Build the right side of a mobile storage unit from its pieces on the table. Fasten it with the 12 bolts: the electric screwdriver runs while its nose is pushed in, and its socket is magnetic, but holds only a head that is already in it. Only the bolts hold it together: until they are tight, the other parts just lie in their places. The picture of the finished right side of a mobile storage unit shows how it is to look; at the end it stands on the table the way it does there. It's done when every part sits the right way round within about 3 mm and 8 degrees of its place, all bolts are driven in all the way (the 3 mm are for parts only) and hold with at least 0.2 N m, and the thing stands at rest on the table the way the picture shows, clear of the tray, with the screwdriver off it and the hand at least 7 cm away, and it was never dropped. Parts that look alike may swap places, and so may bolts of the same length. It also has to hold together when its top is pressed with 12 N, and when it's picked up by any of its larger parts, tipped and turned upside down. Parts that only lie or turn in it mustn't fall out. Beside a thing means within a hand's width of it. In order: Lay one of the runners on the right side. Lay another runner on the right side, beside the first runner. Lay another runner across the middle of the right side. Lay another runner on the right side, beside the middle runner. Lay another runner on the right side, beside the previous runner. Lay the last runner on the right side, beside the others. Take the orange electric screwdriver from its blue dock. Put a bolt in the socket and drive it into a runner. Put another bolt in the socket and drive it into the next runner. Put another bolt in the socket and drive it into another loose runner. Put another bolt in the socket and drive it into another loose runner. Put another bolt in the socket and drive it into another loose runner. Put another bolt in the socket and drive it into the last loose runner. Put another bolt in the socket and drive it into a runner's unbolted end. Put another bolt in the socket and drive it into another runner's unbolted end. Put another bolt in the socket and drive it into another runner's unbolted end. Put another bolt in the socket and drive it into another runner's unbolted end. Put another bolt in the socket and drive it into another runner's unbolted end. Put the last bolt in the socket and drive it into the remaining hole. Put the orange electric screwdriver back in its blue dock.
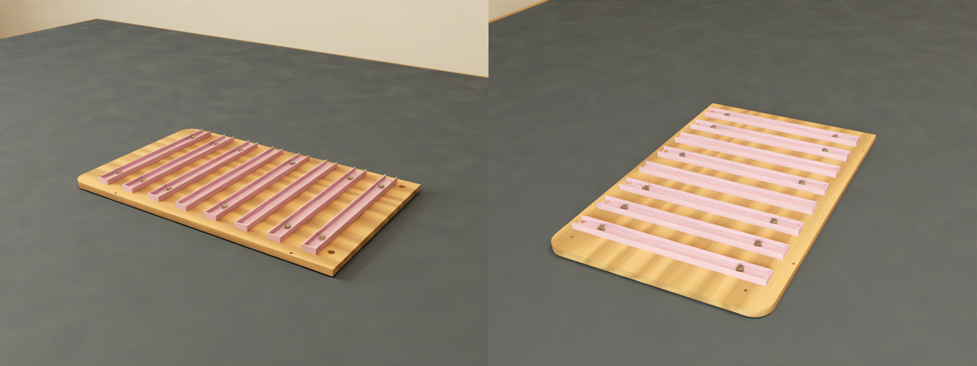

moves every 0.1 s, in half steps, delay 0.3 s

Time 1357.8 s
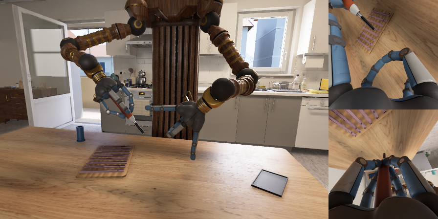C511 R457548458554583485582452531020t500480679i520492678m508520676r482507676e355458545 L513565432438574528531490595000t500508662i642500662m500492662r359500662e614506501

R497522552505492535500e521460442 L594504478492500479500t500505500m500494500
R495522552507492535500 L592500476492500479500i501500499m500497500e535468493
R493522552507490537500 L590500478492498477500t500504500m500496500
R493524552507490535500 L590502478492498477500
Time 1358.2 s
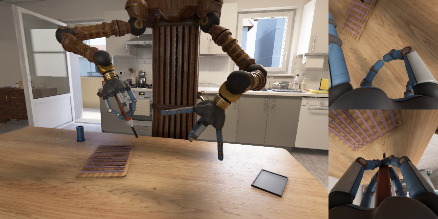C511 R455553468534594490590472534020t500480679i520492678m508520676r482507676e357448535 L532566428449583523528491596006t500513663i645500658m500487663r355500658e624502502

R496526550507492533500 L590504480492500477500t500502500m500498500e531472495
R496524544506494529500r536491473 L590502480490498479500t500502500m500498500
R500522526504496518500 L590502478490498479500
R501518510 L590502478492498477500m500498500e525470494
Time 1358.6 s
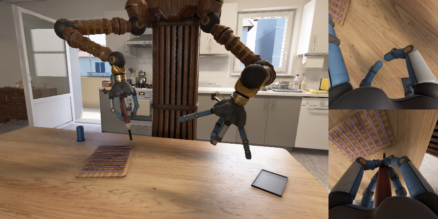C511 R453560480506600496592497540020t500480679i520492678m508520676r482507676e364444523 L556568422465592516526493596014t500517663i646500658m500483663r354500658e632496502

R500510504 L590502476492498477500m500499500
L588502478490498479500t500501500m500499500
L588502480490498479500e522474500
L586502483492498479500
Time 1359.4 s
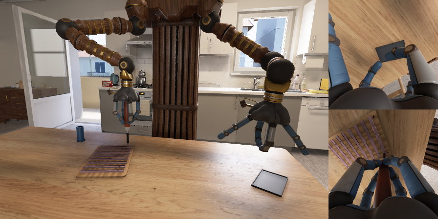C511 R452564483497600498591503541020t500480679i520492678m508520676r482507676e368446519 L595570412493600503522498598019t500519663i646500658m500481663r354500658e643486504

L508496501
hold
L498498502
hold
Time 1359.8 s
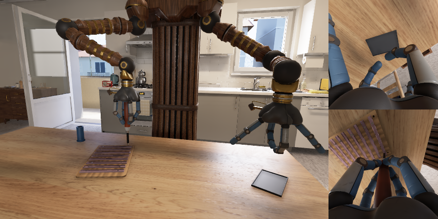C511 R452564483497600498591503541020t500480679i520492678m508520676r482507676e368446519 L603570410499600500522500598019t500519663i646500658m500481663r354500658e645485505

hold
hold
hold
hold
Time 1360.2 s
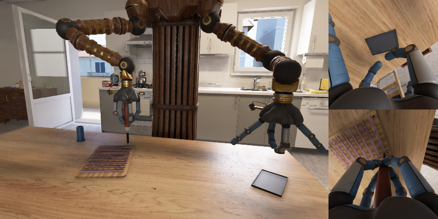C511 R452564483497600498591503541020t500480679i520492678m508520676r482507676e368446519 L603570410500600500522500598019t500519663i646500658m500481663r354500658e645485505

hold
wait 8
Ri460511470
R498500504
R494506503
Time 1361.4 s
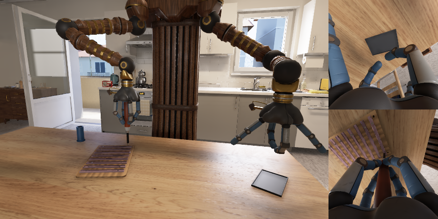C511 R452564483498600498591503541020t500480679i520492678m508520676r482507676e368446519 L603570410500600500522500598019t500519663i646500658m500481663r354500658e645485505

R492510503
R492512503
R492510503
R494504503r536490473
R498500504
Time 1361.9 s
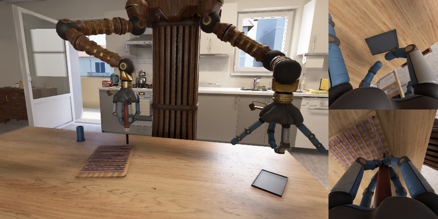C511 R451566484498600498591503541020t500480679i520492678m508520676r482507676e368447519 L603570410500600500522500598019t500519663i646500658m500481663r354500658e645485505

R500500502
R498500502
hold
R498500502
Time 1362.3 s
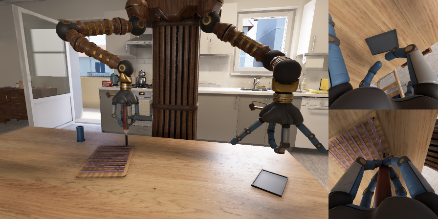C511 R451568484497600498591503541020t500480679i520492678m508520676r482507676e368447520 L603570410500600500522500598019t500519663i646500658m500481663r354500658e645485505

R498500500
R500500500
R502500502
R501500506
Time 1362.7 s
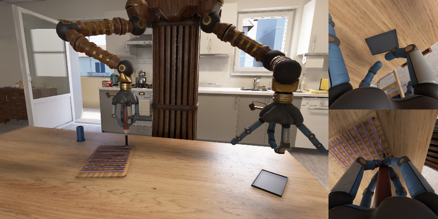C511 R451568484498600498591503541020t500480679i520492678m508520676r482507676e368447520 L603570410500600500522500598019t500519663i646500658m500481663r354500658e645485505

R497500506
R495500506
R494500503
R494502501
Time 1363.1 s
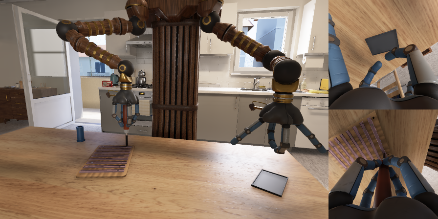C511 R451568484497600498591503541020t500480679i520492678m508520676r482507676e368448520 L603570410500600500522500598019t500519663i646500658m500481663r354500658e645485505

R496502498
R500502498
R502502498
R504500500498500500500
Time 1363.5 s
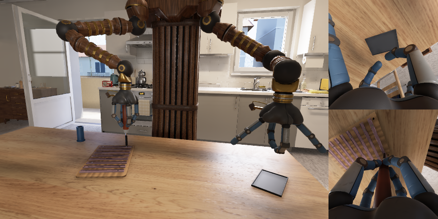C511 R450568484498600498591503541020t500480679i520492678m508520676r482507676e367447520 L603570410500600500522500598019t500519663i646500658m500481663r354500658e645485505

R506500503
R504502504
R500502504
R496502504
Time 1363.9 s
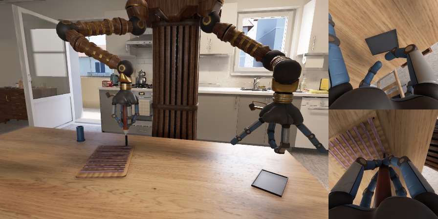C511 R451568484497600498591503541020t500480679i520492678m508520676r482507676e368448520 L603570410500600500522500598019t500519663i646500658m500481663r354500658e645485505

hold
R498504502
hold
hold
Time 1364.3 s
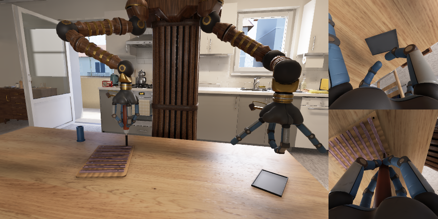C511 R451568484498600497591503541020t500480679i520492678m508520676r482507676e367448520 L603570410500600500522500598019t500519663i646500658m500481663r354500658e645485505

hold
hold
hold
hold
